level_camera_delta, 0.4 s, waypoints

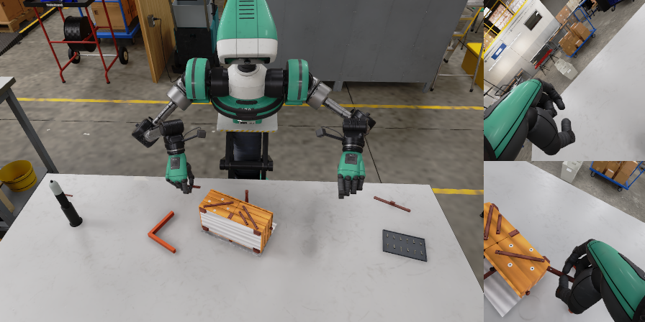R -185 847 760, 25 96 8, -11 11 -99, 0, tips 18 38 106, 19 56 107, 7 45 63, -10 43 56, -22 42 51. L 298 762 644, -1 93 -36, 30 35 89, 8, tips 17 -30 106, 18 -63 108, 6 -44 74, -10 -40 66, -22 -39 60. Base. Camera 1053, -1 69 73, 100 1 0

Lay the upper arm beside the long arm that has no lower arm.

R583509459501477498500t501505498i500495498m500500500r500500500l500500500 L500500500500500500501t500500500i500500500m500500500r500500500l500500500 B500500500
